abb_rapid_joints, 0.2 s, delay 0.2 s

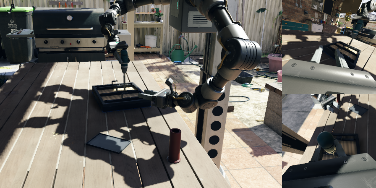R joints 77 20 -102 99 -38 21 -131, 397 38 214, -40 66 -64, 86 52 -1, 36. L joints -22 60 -55 103 45 31 -140, 312 323 131, 81 -58 -2, -58 -81 1, 40. Torso joints 838. Base. Camera 407 1458 543, -7 -94 -34, -100 7 2
T_ROB_R: MoveAbsJ [77.0,20.3,-102.5,98.8,-38.3,20.6,-131.0], vmax, fine, tool0;
T_ROB_R: g_MoveTo 36.1;
T_ROB_L: MoveAbsJ [-21.6,60.3,-55.4,103.3,45.0,31.3,-140.3], vmax, fine, tool0;
T_ROB_L: g_MoveTo 40.5;
Set_torso [837.6];
Set_base [0.0,0.0,0.0];

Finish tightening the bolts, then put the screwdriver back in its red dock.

T_ROB_R: MoveAbsJ [76.6,20.2,-102.7,98.4,-38.1,20.5,-131.4], vmax, fine, tool0;
T_ROB_R: g_MoveTo 26.5;
Set_base [0.0,0.1,0.0];
